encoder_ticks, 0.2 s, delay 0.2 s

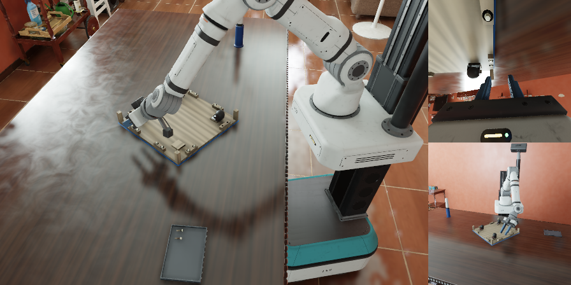R joints -6 46 100 -93 34 -48, 731 -58 78, 54 -51 -67, 69 72 1, 37. Torso joints 455. Base. Camera 612 829 776, -13 -72 -68, -99 17 0
1981,2576,3182,989,2439,1504,37,455,0,0,2048

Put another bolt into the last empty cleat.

1875,2585,3183,960,2476,1550,22,455,0,0,2048
